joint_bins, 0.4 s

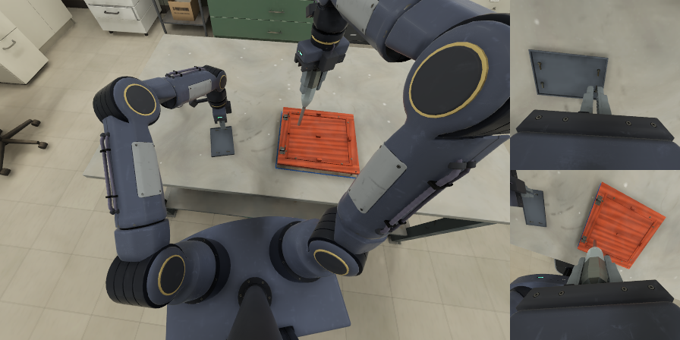R joints -41 21 -44 81 -6 84 -11, 461 -236 310, 0 0 -100, 19 -98 0, 34. L joints -11 65 12 61 -34 65 124, 596 39 41, -1 1 -100, 100 -1 -1, 6. Torso joints 454. Base. Camera 36 -11 687, 45 -7 -89, -16 -99 0

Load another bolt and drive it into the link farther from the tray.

147 176 136 70 155 145 154 2 128 131 127 129 128 125 128 19 128 128 128 128
